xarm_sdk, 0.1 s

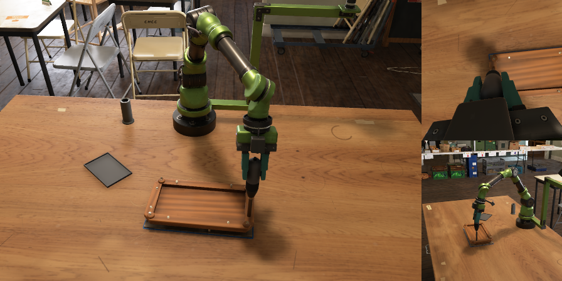R 490 199 203, 25 1 -97, 3 -100 0, 35. Camera 1166 121 830, -79 -4 -61, -6 100 1
arm.set_servo_cartesian([490.0, 198.8, 203.1, -179.9, -14.5, 1.9])
arm.set_gripper_position(317)

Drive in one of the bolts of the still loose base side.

arm.set_servo_cartesian([489.1, 199.8, 198.1, -179.7, -13.9, 1.9])
arm.set_gripper_position(223)
